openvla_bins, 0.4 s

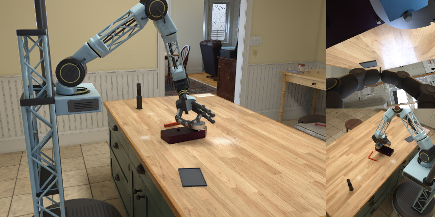R 146 78 1566, 16 80 -58, 98 -22 -3, 0, tips 0 -13 158, 30 113 166, 0 10 160, -30 113 166. Camera 1362, 0 -96 -26

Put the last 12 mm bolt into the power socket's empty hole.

133 103 186 93 114 123 0 128 128 128 128 128 128 128 128 128 128 128 128
